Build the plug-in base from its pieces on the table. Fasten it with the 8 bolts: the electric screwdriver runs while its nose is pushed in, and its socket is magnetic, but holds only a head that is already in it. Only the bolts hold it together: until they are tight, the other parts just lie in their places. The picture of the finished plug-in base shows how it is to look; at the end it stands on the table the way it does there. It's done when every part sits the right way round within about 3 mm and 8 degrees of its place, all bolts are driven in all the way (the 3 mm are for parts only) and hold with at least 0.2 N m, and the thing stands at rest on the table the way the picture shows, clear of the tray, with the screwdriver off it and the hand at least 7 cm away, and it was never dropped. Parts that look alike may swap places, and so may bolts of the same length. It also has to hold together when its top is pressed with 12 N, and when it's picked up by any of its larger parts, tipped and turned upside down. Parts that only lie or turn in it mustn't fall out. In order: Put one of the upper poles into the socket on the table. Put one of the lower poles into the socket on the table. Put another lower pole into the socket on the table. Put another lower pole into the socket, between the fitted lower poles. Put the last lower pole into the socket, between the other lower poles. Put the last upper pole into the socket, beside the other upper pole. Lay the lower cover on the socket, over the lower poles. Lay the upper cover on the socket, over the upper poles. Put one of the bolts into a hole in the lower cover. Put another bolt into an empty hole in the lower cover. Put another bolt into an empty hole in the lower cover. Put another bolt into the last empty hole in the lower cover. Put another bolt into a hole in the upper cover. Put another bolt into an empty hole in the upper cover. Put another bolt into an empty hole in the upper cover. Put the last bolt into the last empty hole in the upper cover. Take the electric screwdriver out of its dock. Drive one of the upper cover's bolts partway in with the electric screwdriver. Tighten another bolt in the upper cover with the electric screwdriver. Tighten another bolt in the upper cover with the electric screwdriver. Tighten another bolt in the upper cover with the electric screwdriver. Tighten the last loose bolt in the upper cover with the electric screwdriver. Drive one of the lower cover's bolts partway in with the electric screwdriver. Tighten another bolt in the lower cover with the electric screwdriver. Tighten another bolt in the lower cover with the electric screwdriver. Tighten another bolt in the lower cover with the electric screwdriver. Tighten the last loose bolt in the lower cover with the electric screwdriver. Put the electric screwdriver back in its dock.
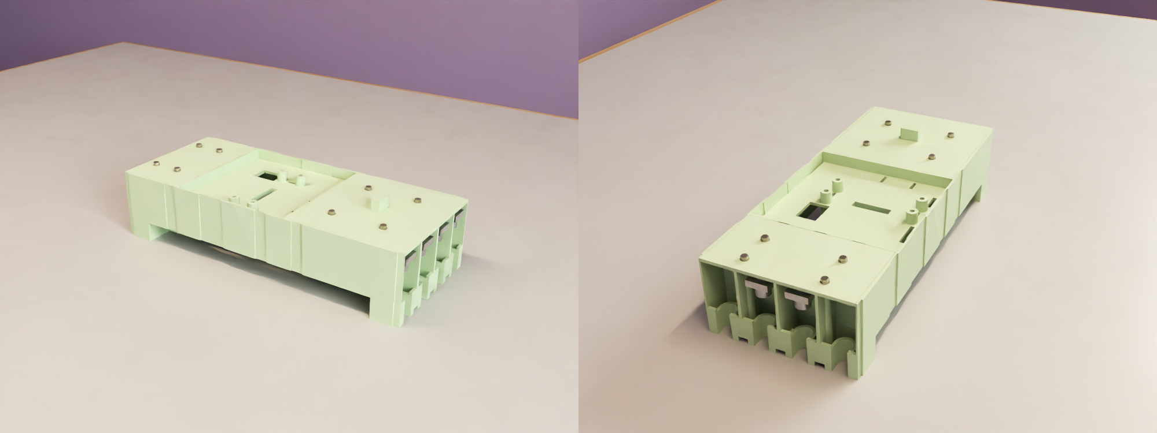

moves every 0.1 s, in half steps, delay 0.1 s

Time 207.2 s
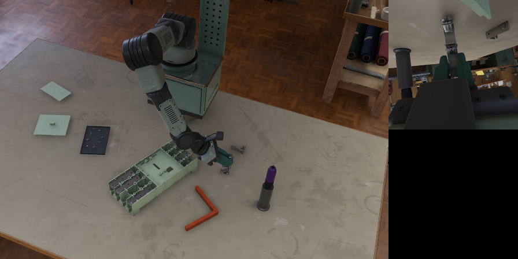C547 R546823515575565511486500599018e470712526

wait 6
R500500500500500500514
hold
hold
hold
hold
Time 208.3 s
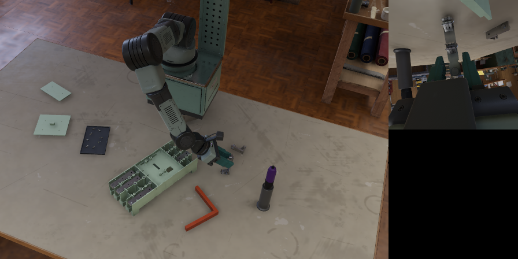C547 R546823515575565511486500599032e470712526

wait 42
R498502499
R497500501
R489494499
R483484497
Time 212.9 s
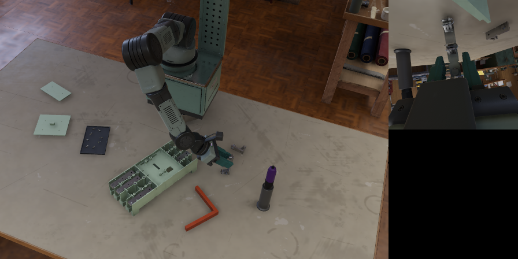C547 R545823515575565511486500599032e470712526

R480476496495496509500
R483468497491488520482
R493468501485480535500
R501474503481472547500
